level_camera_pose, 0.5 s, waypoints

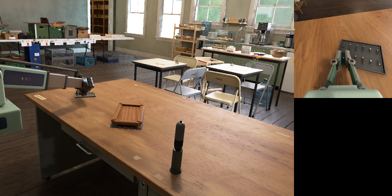R -469 548 1717, -47 53 70, 83 0 56, 11. Base. Camera 578, 2 31 95, 100 -6 0
R383637679453553570583500556011 B500500500

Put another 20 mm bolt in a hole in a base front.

R383640680454553571584500555011 B500501500
